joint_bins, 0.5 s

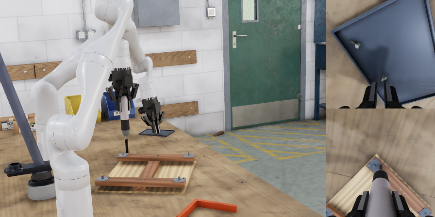R joints 48 43 -29 61 20 79 32, 339 180 234, 0 1 -100, 97 26 1, 32. L joints -8 55 37 86 -52 63 -46, 569 515 34, 9 -25 -96, 94 35 0, 10. Camera -75 -1509 584, 31 93 -21, 94 -33 -5

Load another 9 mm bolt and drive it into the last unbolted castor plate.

128 128 128 129 128 127 128 0 128 126 129 127 130 130 126 28
